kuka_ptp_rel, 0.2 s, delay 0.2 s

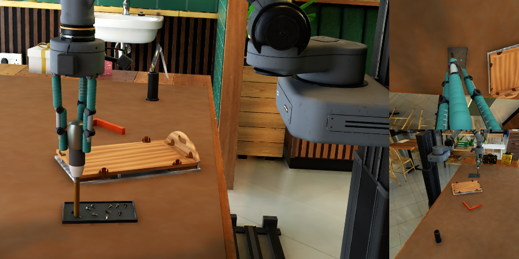R joints -36 35 35 106 -11 46 -65, 553 100 162, 0 1 -100, 81 -59 0, 37. Torso joints 782. Base. Camera 337 1227 528, -1 -96 -28, -100 -1 6

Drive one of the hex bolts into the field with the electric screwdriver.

PTP_REL {A1 -1.67, A2 1.98, A3 0.86, A4 -1.77, A5 -0.54, A6 1.22, A7 16.90}
GRIP(19.7)
